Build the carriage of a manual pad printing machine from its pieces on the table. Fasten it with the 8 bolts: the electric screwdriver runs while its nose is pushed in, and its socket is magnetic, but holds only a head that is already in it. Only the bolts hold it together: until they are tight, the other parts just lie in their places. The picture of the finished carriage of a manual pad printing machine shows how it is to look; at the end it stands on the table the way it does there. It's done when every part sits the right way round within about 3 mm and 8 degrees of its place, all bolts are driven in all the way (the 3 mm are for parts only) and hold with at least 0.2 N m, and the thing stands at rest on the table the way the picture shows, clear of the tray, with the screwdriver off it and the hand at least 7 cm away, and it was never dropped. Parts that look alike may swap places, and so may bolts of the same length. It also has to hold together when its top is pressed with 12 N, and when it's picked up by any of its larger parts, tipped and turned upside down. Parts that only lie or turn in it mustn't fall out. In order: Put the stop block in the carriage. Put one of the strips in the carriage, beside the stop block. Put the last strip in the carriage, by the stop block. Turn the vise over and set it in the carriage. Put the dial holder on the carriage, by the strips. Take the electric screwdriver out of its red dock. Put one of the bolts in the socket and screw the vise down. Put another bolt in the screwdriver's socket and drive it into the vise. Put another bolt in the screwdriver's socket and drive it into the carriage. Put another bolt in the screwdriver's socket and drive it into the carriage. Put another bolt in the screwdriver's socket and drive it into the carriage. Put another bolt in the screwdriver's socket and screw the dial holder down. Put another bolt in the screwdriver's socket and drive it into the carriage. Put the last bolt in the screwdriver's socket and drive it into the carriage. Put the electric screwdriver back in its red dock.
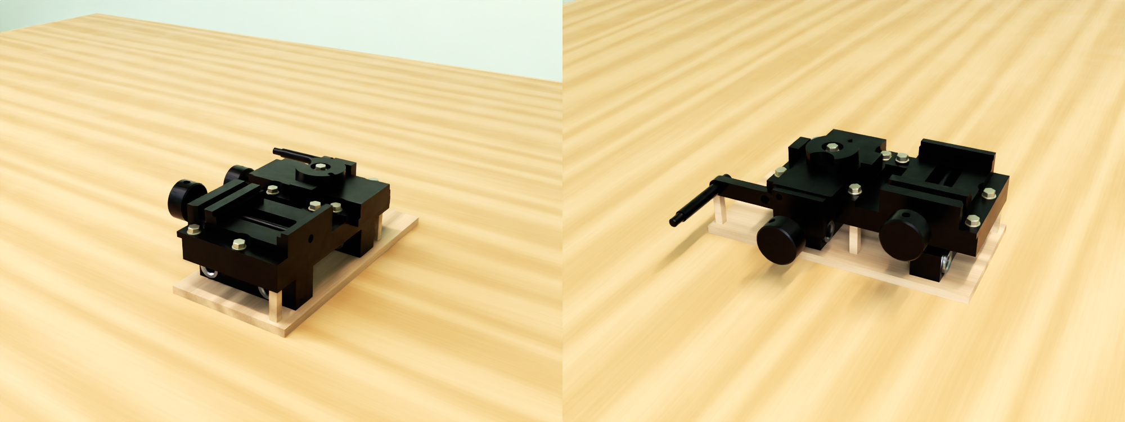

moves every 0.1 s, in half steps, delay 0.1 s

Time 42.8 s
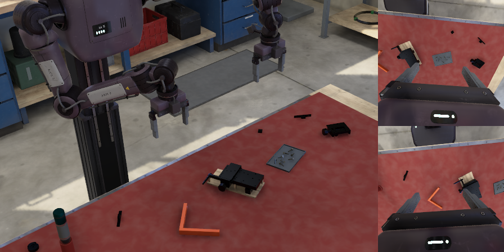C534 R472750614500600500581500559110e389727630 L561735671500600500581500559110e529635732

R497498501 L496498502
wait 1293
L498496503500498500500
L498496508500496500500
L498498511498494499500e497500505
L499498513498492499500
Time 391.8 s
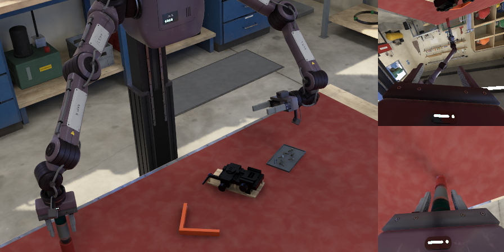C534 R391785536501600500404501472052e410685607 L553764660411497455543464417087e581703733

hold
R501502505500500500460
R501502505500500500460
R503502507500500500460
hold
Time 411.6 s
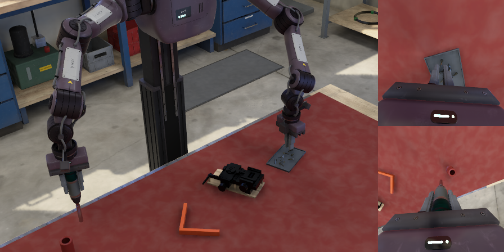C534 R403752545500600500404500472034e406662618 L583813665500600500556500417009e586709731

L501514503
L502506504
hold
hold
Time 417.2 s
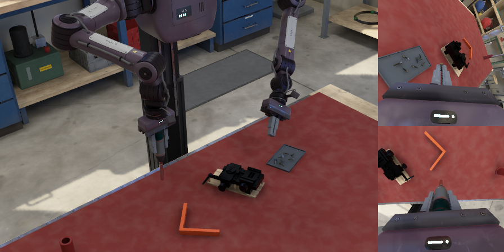C534 R466752592500600500423500436034e402660621 L562791657473554420418444490003e594700765

R577498561500480500500 L453498492442526453500
R580498565500480500500 L456506492445520452500
R580498568500482500500 L460516492449516457500
R582498564501482498500 L470514484464510471500
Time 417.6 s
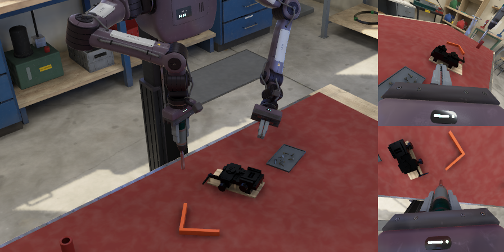C534 R486752608500600500435499424034e419658614 L551792655468524408405486529003e585714759

R583498560501482498500e591486485 L481508474483502485500
R582496557500482500500e597474491 L489502479494500494500
R578494557500482500500
R579494562498482499500
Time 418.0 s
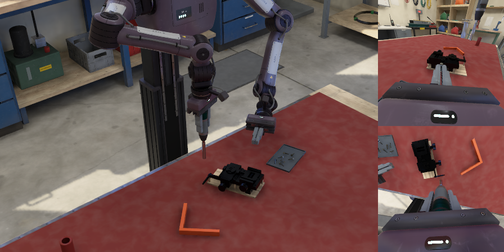C534 R505752620500600500446500416034e439655611 L547794651468515407406500533003e582718755

R578494564498484499500e594498508
R579496562501486498500
R577500561501486498500
R576500563500486500500e593502529
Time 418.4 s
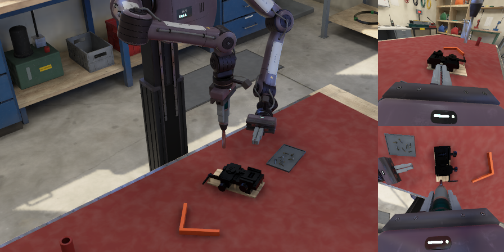C534 R522752634500600500457500410034e459656614 L548794651468515407406500533003e582718755

R577498566500486500500e595484540
R575500562498488499500
R570502554499492497500e577500542
R550510537501494498500
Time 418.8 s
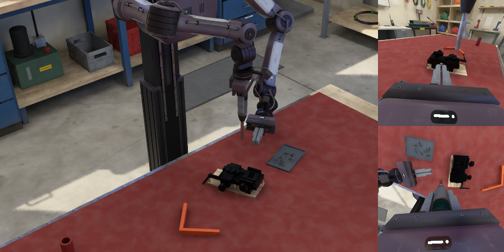C534 R540753648500600499466499406034e479654623 L548794651468515407406500533003e582718755

R528514519
R509510508
R501502503
hold
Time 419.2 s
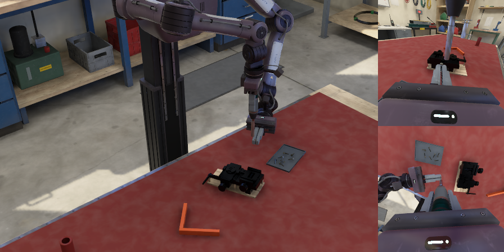C534 R546756652500600500468500405034e483656626 L548794651468515407406500533003e581718755

R497496501
hold
hold
hold
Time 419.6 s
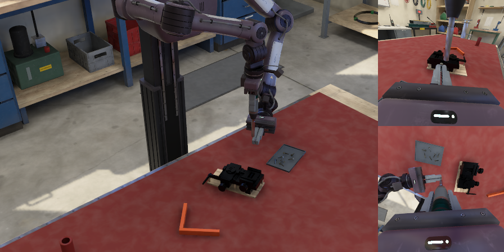C534 R546756652500600500468500405034e483656626 L548794651468515407406500533003e581718755

hold
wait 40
R503498499
R509502496
R508506498
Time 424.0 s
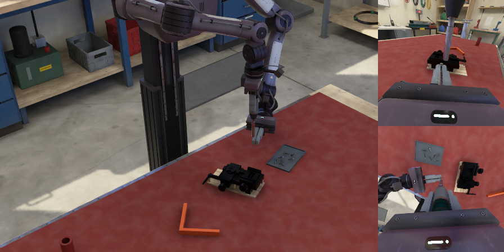C534 R547756652500600500468500405034e484657627 L548794651468515407406500533003e581718755

R504506500
R500502500
hold
hold
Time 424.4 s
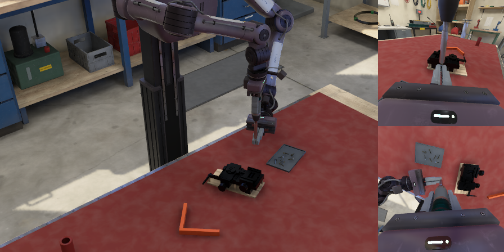C534 R549758652500600500468500405034e485657627 L548794651468515407406500533003e581718755

hold
hold
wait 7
R497498501
R497500501
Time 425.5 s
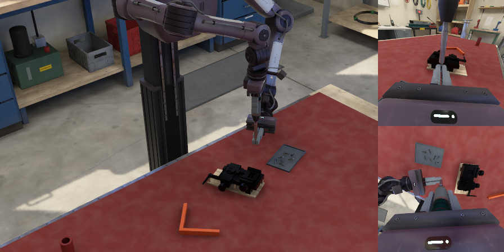C534 R549758651500600500468500405034e485657627 L548794651468515407406500533003e581718755

R497502501
R496504500
R495504501
R496502500500494500500
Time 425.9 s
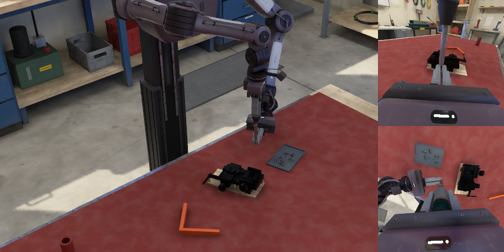C534 R549759651500600500468500405034e485658627 L548794651468515407406500533003e581718755

R498500499500486500500
R500500500500496500500
R499500502498520499500
hold
